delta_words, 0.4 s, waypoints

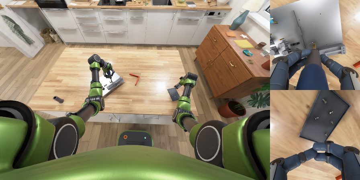R 431 804 501, -29 96 3, -68 -19 -71, 0, tips 0 -5 127, 12 5 129, -12 4 129. L -252 715 577, -1 100 0, 91 1 42, 19, tips 0 17 145, 12 -17 146, -12 -19 146. Base. Camera 876, 0 87 50, 100 0 0

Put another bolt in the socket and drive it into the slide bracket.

R right 0 tipaway 0t500502499i500498499m500499499 L right 0 tipaway 0 close 15t500474488i500521491m500526488 B500500500
